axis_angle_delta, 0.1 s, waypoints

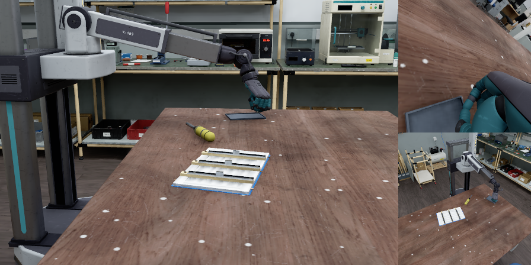R 766 -12 778, -16 -1 -99, 79 -60 -12, 0, tips 18 42 103, 20 53 102, 7 32 72, -8 29 65, -17 31 57. Base. Camera 720 -1755 1165, -11 96 -26, 99 11 0

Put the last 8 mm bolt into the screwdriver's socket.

position: 0.0 0.0 0.0; rotation: 0.20 -0.23 -0.95 0.7; thumb: 0.0 0.4 -0.3; index: 0.0 -0.2 -0.2; middle: 0.0 0.0 0.0; ring: 0.0 -0.1 -0.2; little: 0.1 0.0 0.1
base: 0.0 0.0 0.0
